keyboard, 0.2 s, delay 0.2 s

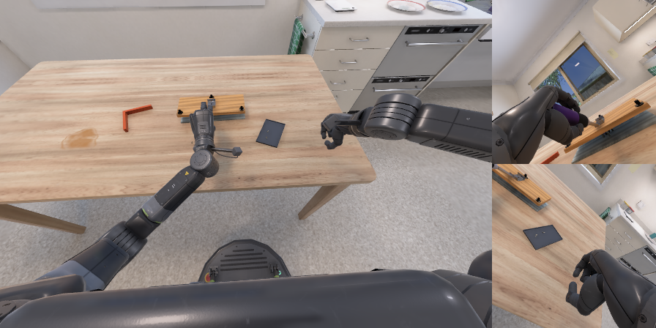R 260 418 351, 0 100 0, -6 0 100, 2, tips 18 34 107, 18 60 108, 7 43 74, -10 40 66, -21 39 60. L -138 432 489, -13 51 85, 6 86 -50, 22, tips 15 -27 124, 24 -62 125, 5 -66 124, -10 -43 56, -22 -42 50. Base. Head -3 53. Camera 561, 0 84 54, 100 0 0

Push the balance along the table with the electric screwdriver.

L> x15
